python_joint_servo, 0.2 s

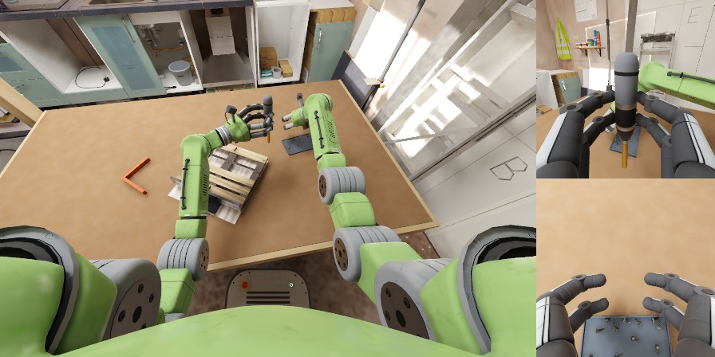R joints -3 32 37 30 32 -73 91, 795 -121 817, 58 21 -79, 34 -94 0, 46, tips 18 -31 131, 18 31 131, -18 31 131, -18 -31 131. L joints 2 -21 71 59 97 -69 41, 618 3 1000, 57 -82 0, -82 -57 0, 23, tips 18 20 145, 18 -20 145, -18 -19 146, -18 20 146. Torso joints 591. Base. Head 0 58. Camera 103 0 1423, 53 0 -85, 0 -100 0
right.servo_j([-0.045, 0.562, 0.639, 0.521, 0.560, -1.277, 1.591])
right.gripper.move(0.046)
right.move_thumb(0.018, -0.031, 0.131)
right.move_index(0.018, 0.031, 0.131)
right.move_middle(-0.018, 0.031, 0.131)
right.move_ring(-0.018, -0.031, 0.131)
left.servo_j([0.029, -0.363, 1.236, 1.022, 1.692, -1.201, 0.710])
left.gripper.move(0.023)
left.move_thumb(0.018, 0.020, 0.145)
left.move_index(0.018, -0.020, 0.145)
left.move_middle(-0.018, -0.019, 0.146)
left.move_ring(-0.018, 0.020, 0.146)
torso.move(0.591)
base.move(0.000, 0.000, 0.000)
head.move(0.000, 1.011)

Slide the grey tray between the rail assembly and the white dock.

right.servo_j([-0.045, 0.557, 0.634, 0.522, 0.557, -1.268, 1.586])
right.move_middle(-0.018, 0.030, 0.131)
left.servo_j([0.029, -0.364, 1.237, 1.023, 1.692, -1.201, 0.711])
left.gripper.move(0.009)
left.move_thumb(0.018, -0.011, 0.129)
left.move_index(0.018, 0.023, 0.121)
left.move_middle(-0.018, 0.024, 0.119)
left.move_ring(-0.018, -0.024, 0.118)
